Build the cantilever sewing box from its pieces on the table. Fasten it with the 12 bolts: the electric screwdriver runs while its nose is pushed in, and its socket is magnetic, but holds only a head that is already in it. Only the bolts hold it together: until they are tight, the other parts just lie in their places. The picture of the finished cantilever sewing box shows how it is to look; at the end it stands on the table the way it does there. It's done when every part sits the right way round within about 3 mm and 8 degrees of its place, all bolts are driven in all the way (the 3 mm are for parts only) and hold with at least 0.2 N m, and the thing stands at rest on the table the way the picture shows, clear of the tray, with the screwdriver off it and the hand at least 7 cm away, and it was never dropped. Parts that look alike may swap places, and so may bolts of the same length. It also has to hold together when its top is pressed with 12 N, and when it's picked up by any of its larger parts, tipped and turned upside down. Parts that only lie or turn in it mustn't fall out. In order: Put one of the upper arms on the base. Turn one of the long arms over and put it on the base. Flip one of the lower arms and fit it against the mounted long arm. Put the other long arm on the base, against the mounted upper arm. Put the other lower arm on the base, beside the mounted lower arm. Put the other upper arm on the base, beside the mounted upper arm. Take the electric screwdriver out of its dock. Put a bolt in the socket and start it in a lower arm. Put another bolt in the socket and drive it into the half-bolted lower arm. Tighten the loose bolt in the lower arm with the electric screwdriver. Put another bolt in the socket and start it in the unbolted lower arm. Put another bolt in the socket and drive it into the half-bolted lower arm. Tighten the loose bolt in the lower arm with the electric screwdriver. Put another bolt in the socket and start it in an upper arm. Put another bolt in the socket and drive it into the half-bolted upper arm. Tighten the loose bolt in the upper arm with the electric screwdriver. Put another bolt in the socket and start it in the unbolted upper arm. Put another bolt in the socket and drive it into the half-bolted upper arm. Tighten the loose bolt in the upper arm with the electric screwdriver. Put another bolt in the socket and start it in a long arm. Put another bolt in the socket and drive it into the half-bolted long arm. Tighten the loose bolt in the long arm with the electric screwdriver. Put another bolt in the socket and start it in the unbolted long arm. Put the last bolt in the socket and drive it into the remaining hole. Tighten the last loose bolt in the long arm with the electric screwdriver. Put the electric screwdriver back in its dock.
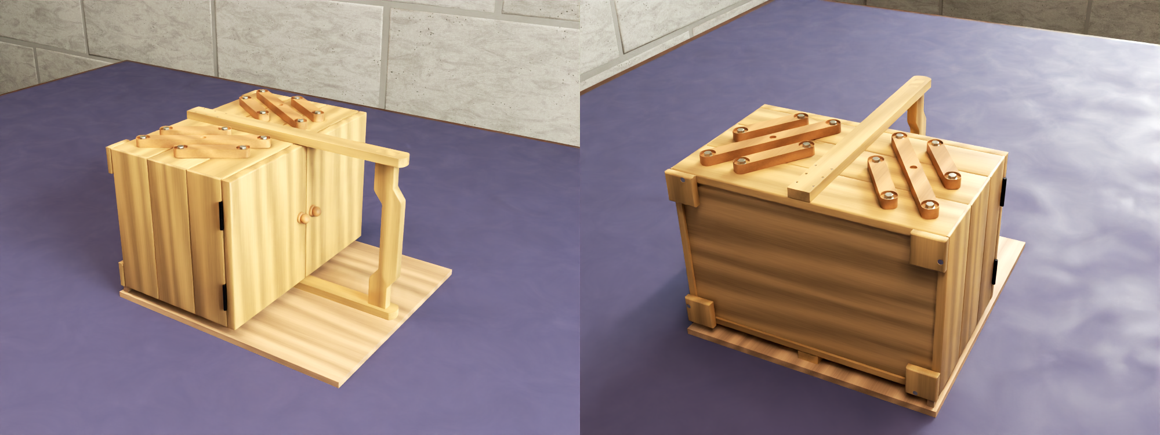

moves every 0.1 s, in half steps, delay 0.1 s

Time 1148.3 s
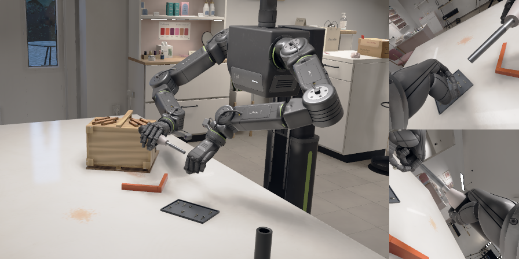C515 R468628634460568439488430430000t514541601i518546604m504529599r489539603l477539591e475597749 L502636612484598515568500573000t514466590i516456592m506462553r491464547l482465543e589573587

R517574492494512476500
R517554489496510482500
R519534488m500498498
R517518489499504493500
